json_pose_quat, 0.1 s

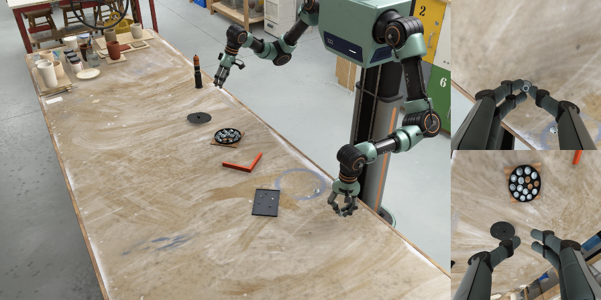R 503 -359 256, 36 -10 -93, 73 64 22, 16, tips 0 -17 146, 12 16 147, -12 16 147. L 424 417 55, 1 -4 -100, 77 -64 3, 4, tips 0 13 146, 12 -11 147, -12 -5 146. Base. Camera 1242 1252 1108, -34 -75 -57, -89 45 -6
{"right": {"position": [0.503, -0.359, 0.256], "rotation": [0.188, 0.422, 0.886, 0.036], "gripper": 0.016, "thumb": [0.000, -0.017, 0.146], "index": [0.012, 0.016, 0.147], "middle": [-0.012, 0.016, 0.147]}, "left": {"position": [0.424, 0.417, 0.055], "rotation": [0.022, 0.906, 0.422, -0.006], "gripper": 0.004, "thumb": [0.000, 0.013, 0.146], "index": [0.012, -0.011, 0.147], "middle": [-0.012, -0.005, 0.146]}, "base": [0.000, 0.000, 0.000]}

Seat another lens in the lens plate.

{"right": {"position": [0.503, -0.359, 0.255], "gripper": 0.017, "thumb": [0.000, -0.018, 0.145], "middle": [-0.012, 0.017, 0.147]}, "left": {"position": [0.443, 0.394, 0.073], "rotation": [0.025, 0.905, 0.422, -0.043], "gripper": 0.000, "thumb": [0.000, 0.010, 0.144], "index": [0.012, -0.007, 0.146]}}
